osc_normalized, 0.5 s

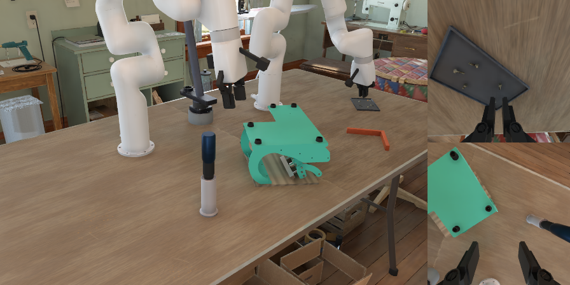R 436 -226 268, 17 7 -98, 39 -92 0, 62. L 294 694 53, 3 25 -97, -100 10 0, 11. Camera 1173 -912 616, -69 58 -43, 64 77 0

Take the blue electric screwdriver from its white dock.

[0.286, -0.576, 0.041, 0.090, -0.150, 0.396, -0.39, 0.000, 0.000, 0.000, 0.000, 0.000, 0.000, 0.75]
